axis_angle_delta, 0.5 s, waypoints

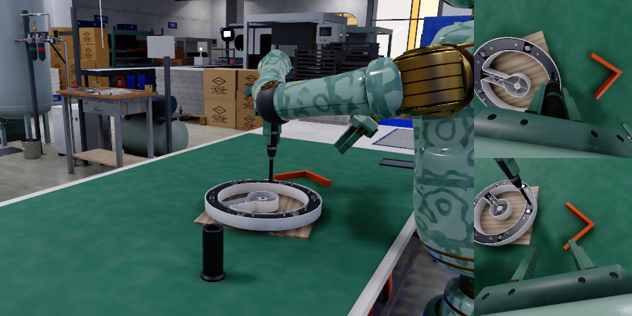R 488 -133 136, 45 45 -77, 71 -71 0, 60. L 592 64 167, 0 0 -100, 0 -100 0, 29. Base. Camera -213 941 417, 71 -66 -25, -67 -74 1

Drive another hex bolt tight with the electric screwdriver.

right position: 0.1 0.0 0.0
left position: 0.0 0.1 1.7; rotation: -0.25 0.96 -0.14 0.1; gripper: 1.9
